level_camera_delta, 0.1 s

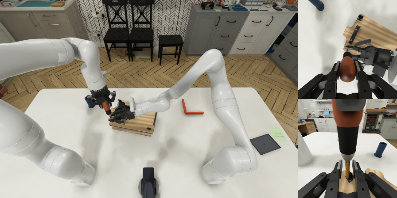R -213 681 421, -95 29 -12, -12 1 99, 26. L -225 557 421, 0 100 1, 97 0 23, 34. Camera 1581, 0 77 63, 100 0 0

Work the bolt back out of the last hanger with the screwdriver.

R500501500500509500500 L500500500500500500466
